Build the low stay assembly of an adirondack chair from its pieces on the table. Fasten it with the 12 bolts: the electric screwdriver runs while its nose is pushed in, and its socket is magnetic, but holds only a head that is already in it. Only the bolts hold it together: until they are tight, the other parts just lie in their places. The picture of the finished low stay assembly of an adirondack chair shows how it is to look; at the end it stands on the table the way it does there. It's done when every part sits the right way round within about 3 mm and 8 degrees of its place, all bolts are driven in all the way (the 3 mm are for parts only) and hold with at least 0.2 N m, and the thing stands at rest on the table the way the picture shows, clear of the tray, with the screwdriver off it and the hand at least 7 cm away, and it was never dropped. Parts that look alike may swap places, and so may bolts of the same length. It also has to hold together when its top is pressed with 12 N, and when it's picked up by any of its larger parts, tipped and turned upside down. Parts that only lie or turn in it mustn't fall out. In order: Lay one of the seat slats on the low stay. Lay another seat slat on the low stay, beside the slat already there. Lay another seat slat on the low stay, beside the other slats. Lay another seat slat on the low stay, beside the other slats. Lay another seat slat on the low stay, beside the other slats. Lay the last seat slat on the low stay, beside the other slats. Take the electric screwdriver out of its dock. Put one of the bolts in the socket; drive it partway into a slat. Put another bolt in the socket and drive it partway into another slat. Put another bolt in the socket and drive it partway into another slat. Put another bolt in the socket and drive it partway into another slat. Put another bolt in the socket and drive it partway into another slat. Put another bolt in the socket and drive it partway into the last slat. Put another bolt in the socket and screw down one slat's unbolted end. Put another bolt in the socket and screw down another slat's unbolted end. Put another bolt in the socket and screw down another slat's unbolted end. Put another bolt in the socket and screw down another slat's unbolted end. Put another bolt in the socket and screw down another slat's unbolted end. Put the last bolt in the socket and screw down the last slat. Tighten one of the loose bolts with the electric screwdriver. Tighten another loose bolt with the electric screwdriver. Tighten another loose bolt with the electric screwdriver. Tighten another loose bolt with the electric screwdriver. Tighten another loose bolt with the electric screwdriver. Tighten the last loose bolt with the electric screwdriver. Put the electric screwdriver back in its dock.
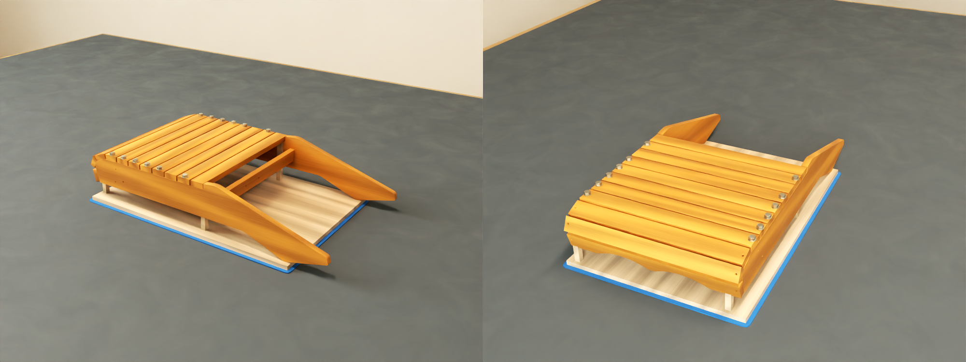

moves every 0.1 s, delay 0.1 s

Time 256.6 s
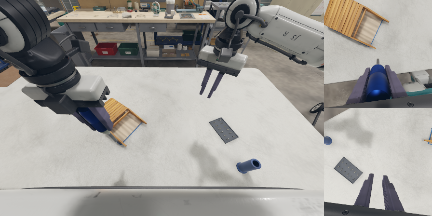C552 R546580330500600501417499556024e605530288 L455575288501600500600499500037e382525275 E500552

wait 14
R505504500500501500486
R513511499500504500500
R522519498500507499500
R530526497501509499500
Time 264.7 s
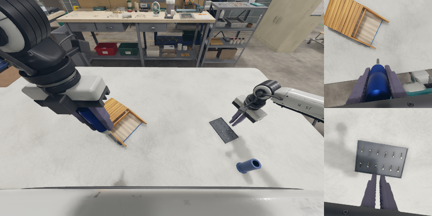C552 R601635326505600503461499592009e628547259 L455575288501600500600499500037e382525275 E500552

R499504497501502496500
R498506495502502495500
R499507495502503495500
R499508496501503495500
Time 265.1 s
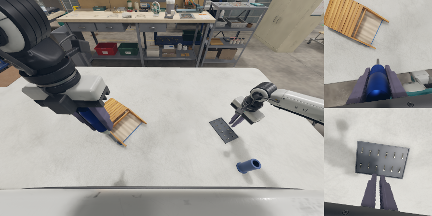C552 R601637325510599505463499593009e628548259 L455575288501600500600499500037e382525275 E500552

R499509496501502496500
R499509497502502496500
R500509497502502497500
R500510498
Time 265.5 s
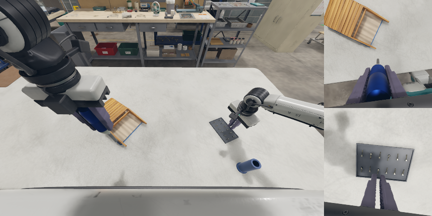C552 R600641323517598507466499594009e627550260 L455575288501600500600499500037e382525275 E500552

R500510499
R500508500
R500506500
R500505500
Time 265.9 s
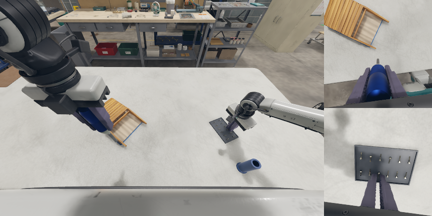C552 R600645323518598507467499594009e626551261 L455575288501600500600499500037e382525275 E500552

R500504500
hold
R500502500
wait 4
Re499511496
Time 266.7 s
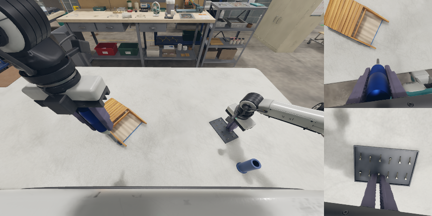C552 R600646323518598507467499594009e626552261 L455575288501600500600499500037e382525275 E500552

hold
R500502500500500500500
hold
hold
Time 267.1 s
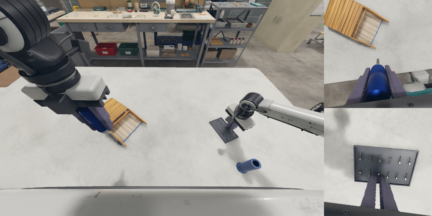C552 R600646323518598507467499594009e626554260 L455575288501600500600499500037e382525275 E500552

hold
hold
hold
hold
hold
R501502500
hold
hold
R501502500500500500491
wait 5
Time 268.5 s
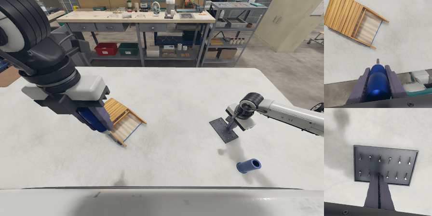C552 R600646323518598507467499594002e626554260 L455575288501600500600499500037e382525275 E500552

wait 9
R501501500 L501499500
R501499500 L505499501
R500495499 L510500502
R490486498500501504500 L516501504
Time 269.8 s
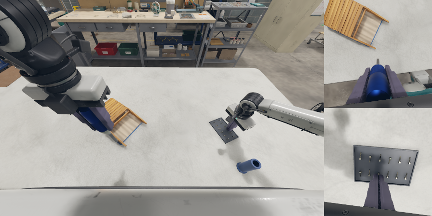C552 R600645323518598507467499594002e626554259 L456575288501600500600499500037e383525277 E500552

R479479496500502509500 L521501504
R469483493500503514500 L523500505
R463490491499503517500 L523500506
R460493491499503518500 L523500505
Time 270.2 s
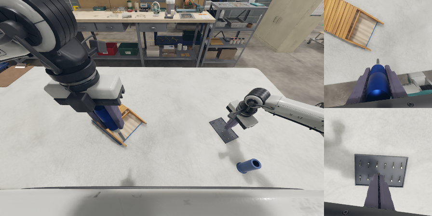C552 R592638321506600507470495595002e628552257 L464575290500600500600500500037e390524283 E500552

R460493492499503518500 L522500505
R460493491498504518500 L522500506
R460492491498504518500 L522500506
R460492491498503518500 L522500505
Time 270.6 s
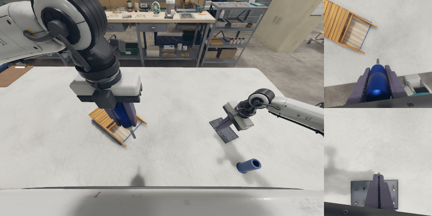C552 R572635317476597505478490597002e630552254 L475576293500600500600500500037e402523291 E500552

R460492491498503518500 L522500505
R460492491498503518500 L522500505
R461491492498503518500 L523500505
R461490491497503518500 L523500505
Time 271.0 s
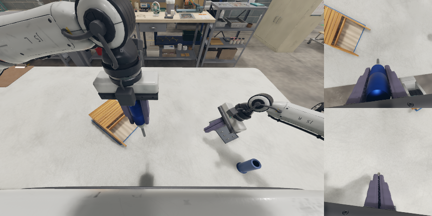C552 R557631313454589504485488598002e630553252 L484577295500600500600500500037e409523294 E500552

R461490491497503518500 L522500505
R461490492497502518500 L521501505
R461491492497502518500 L522501505
R462490492497502517500e495511501 L523500505
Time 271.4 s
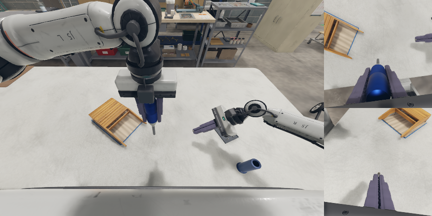C552 R539627309432573502492490599002e629558251 L493577298500600500600500500037e418522298 E500552

R462489491497502517500 L523500505
R463489492496502518500 L522500505
R464489492496502518500 L521500505
R469491493497502515500 L518501504
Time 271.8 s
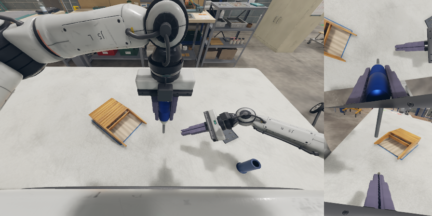C552 R523623306415553501498494600002e626564252 L503578300500600499600500500037e428522300 E500552

R475493494497501512500 L513503503
R482494495498500509500 L507505501
R487496496499500506500 L502505500
R492498498499501503500 L500503500
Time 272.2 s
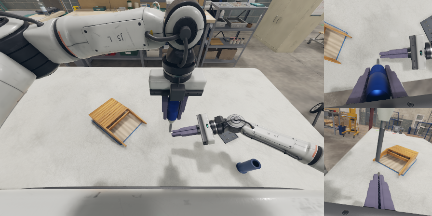C552 R511619303406535500500499600002e621573251 L510580301501600500600499500037e434523301 E500552

R496499499500500502500 L499501500
R499499499500500501500
R500500500 L500499500
hold
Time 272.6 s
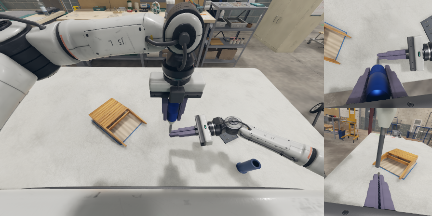C552 R509619302405532501500499600002e621574250 L509581301501600500600499500037e434524301 E500552

hold
hold
hold
hold
L500499500
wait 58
L500500501
L500503503
L500506504
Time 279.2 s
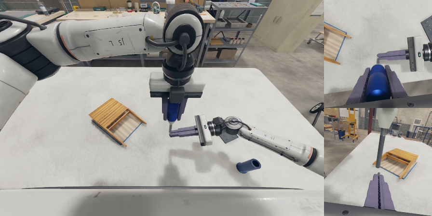C552 R509619303405532501501499600002e621574251 L509582302501600500600499500037e434524301 E500552

L500506503
R500499500 L500505502
L500504501
L499503500
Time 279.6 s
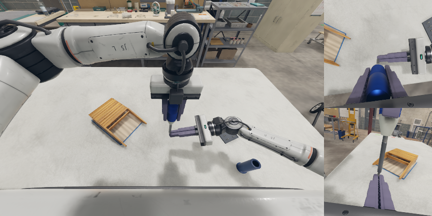C552 R509619303405532501501499600002e621574251 L509585303501600500600499500037e434525301 E500552

hold
L500501499
hold
L500500500
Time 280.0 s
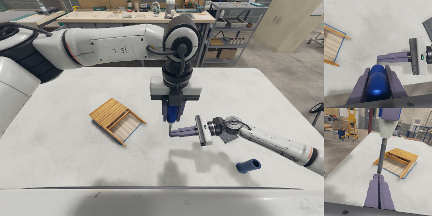C552 R509619303406533501501499600002e621574251 L509586303501600500600499500037e433526301 E500552

hold
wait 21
L501499501
L501499502
L501500502
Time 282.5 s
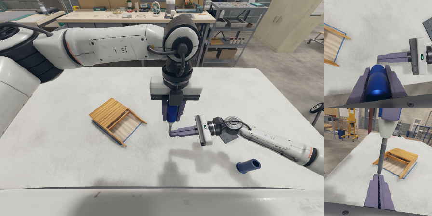C552 R509619303406533501501499600002e621574251 L509586303501600500600499500037e434526301 E500552

L501500501
L500499499
L500499496
hold
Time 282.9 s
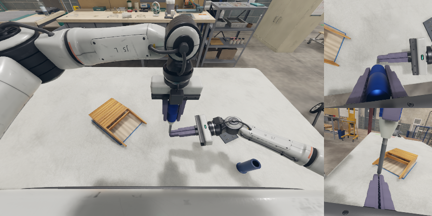C552 R509619303405533501501499600002e621574251 L509586303500600499600500500037e434526301 E500552

L500500498
L499500501
L498500503
hold
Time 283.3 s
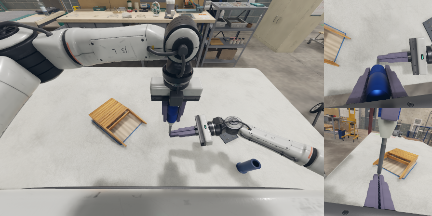C552 R509619302405533501500499600002e621574251 L509586303501600500600499500037e433526301 E500552

L499499502
L500499500
L501500499
L501500499
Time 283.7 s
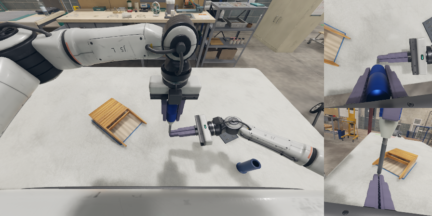C552 R509619303405533501501499600002e621574251 L509586303501600499600499500037e433526301 E500552

hold
L501499500500514500500
L500499500500533500500
L500500500500543500500
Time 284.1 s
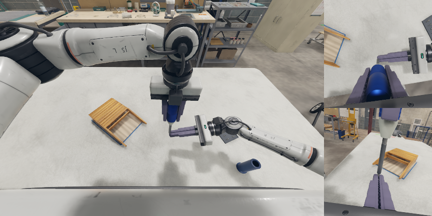C552 R509619303405533501501499600002e621574251 L509586303500600499600499491037e434526301 E500552

L500500500500545499500
L500499500500545500500
L501499500501545500500
R500500499 L501499499501544500500
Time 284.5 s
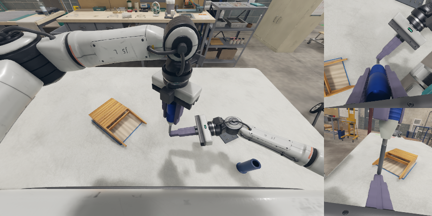C552 R509619303405532501501499600000e621574250 L509586303500600499572499431037e434528301 E500552

L500500499501526499500
L500500500500503499500
L500500501500492500500
L500500500500490500500
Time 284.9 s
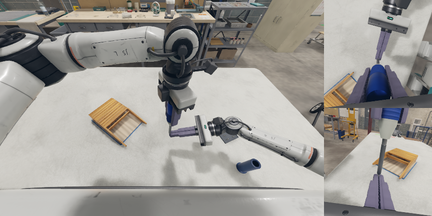C552 R509619302405533501501499600002e621574251 L509586302500600499541499409037e434528301 E500552

L500499500500493500500
hold
hold
hold
